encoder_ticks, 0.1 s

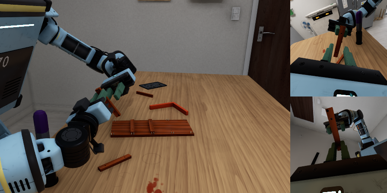R joints 44 37 -36 103 145 -53 56, 434 -73 202, 1 97 25, -86 13 -49, 14. L joints 71 36 -61 106 -70 39 -85, 454 -23 178, 0 -97 -26, -87 13 -48, 32. Torso joints 420. Base. Camera 645 -728 431, -11 94 -32, 99 12 1
2551,2474,1643,3222,3702,1444,2687,14,2855,2458,1351,3257,1251,2493,1076,32,420,0,0,2048

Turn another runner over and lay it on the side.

2551,2474,1643,3222,3702,1444,2687,0,2859,2434,1342,3241,1241,2490,1077,32,420,0,0,2048
